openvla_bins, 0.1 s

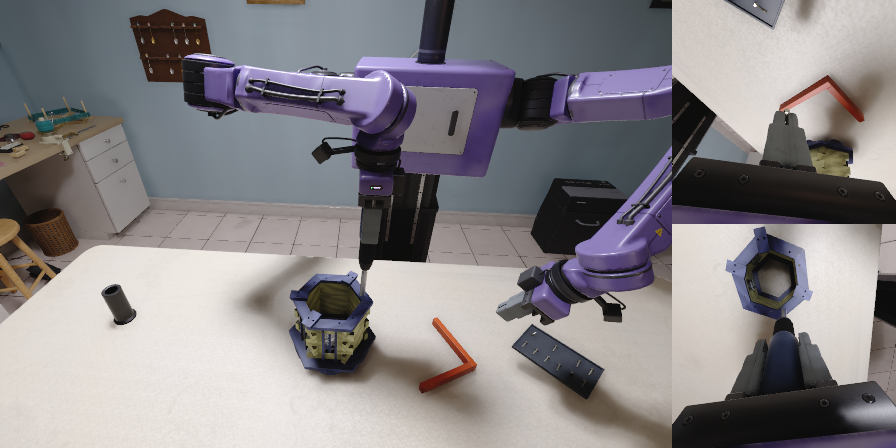R 59 9 563, -2 83 56, 7 -56 83, 35. L 332 170 621, -32 55 77, -57 53 -62, 2. Base. Camera 620, 1 -83 -56

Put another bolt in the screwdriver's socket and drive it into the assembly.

128 128 128 128 128 128 67 119 126 127 142 111 113 9 128 128 128
